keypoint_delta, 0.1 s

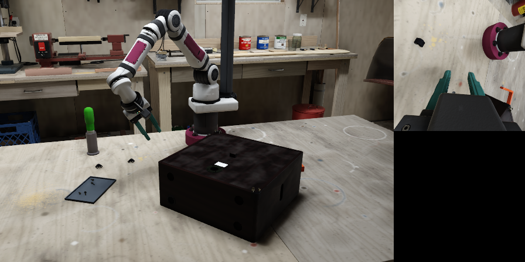R -153 422 1143, 32 83 47, 79 -50 35, 35. Camera 553, 0 34 94, 100 0 0

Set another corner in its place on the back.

R480527493459479542466502521
